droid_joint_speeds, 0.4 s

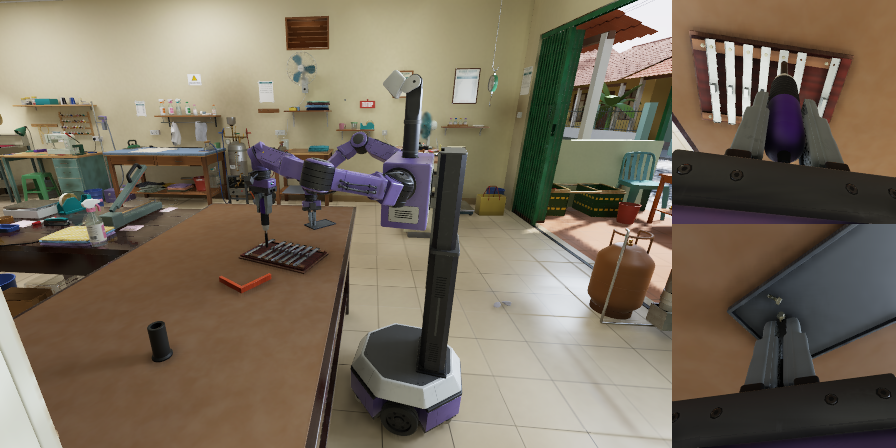R joints 116 21 25 81 133 58 60, 553 -205 17, -9 15 -98, -84 -54 0, 8. L joints 112 48 76 85 -38 -114 -27, 560 265 227, 1 -1 -100, 98 -19 1, 30. Torso joints 677. Base. Camera -65 1325 581, 29 -90 -33, -95 -30 0

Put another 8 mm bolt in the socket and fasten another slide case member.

[0.00, 0.00, 0.00, 0.00, 0.00, 0.00, 0.01, 0.88, 0.00, 0.01, 0.00, 0.01, 0.00, 0.00, 0.00, 1.00, 0.000, 0.000, 0.000, 0.000]
